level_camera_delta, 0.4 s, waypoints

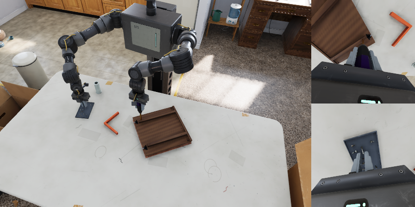R -506 1132 942, 0 100 1, 99 0 -14, 10. L -89 972 793, 1 100 0, -89 0 45, 33. Base. Camera 1166, 1 76 65, 100 -1 0

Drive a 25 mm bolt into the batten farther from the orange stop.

R500500500500500500502 L500506500500500500467 B500500500
